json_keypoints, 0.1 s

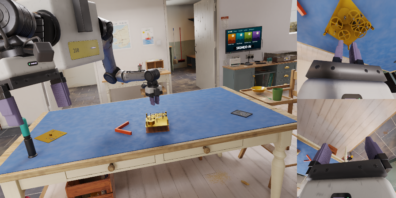R 330 -499 453, 17 -3 -98, -17 -99 0, 94. L 256 367 170, 0 0 -100, 67 74 0, 20. Base. Camera 672 -783 570, -35 89 -29, 94 34 -10
{"right": {"points": [309.4, -494.9, 571.2, 339.8, -442.6, 453.0, 320.1, -554.9, 453.2]}, "left": {"points": [255.9, 367.2, 290.4, 269.2, 382.2, 170.4, 242.3, 352.3, 170.4]}, "base": [0.0, 0.0, 0.000]}

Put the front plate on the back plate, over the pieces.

{"right": {"points": [309.4, -494.9, 571.3, 339.8, -442.7, 453.0, 320.1, -554.9, 453.2]}, "left": {"points": [250.9, 375.5, 290.2, 266.4, 388.2, 170.2, 235.1, 363.0, 170.2]}, "base": [-0.1, 0.0, 0.000]}
